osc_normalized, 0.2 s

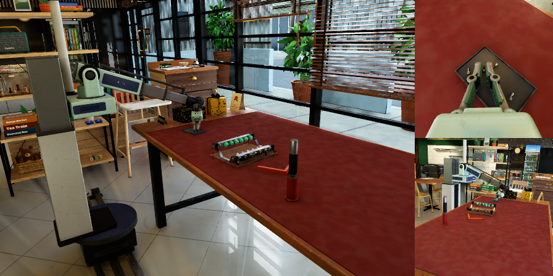R 630 -170 21, -45 -68 -57, -83 55 0, 8. Base. Camera -262 -1909 593, 46 83 -31, 87 -50 -4

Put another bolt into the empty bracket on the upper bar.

[0.000, 0.001, 0.042, 0.000, 0.000, 0.000, 0.99, 0.000, 0.000, 0.000]
